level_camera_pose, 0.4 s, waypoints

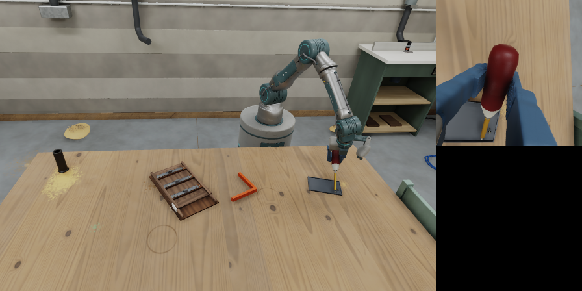R 610 810 1095, 21 92 32, 95 -13 -27, 32. Base. Camera 1654, 2 56 82, 100 -3 0
R653703524521592532595487473032 B500500500

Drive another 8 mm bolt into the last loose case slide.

R653703524522592531595487471023
